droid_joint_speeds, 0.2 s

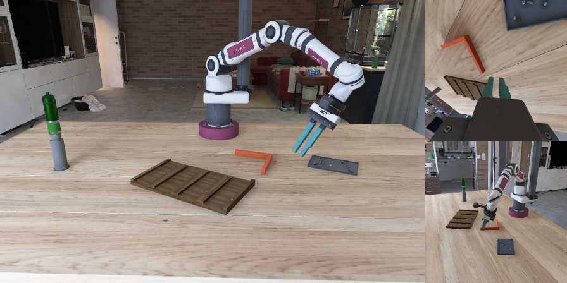R joints -43 61 60 -53 96 -118, 404 242 85, 6 -50 -86, 65 68 -35, 12. Camera 1231 17 410, -94 -3 -34, -3 100 0

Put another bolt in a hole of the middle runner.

[0.00, -0.16, 0.12, 0.62, -0.32, -0.42, 0.85]
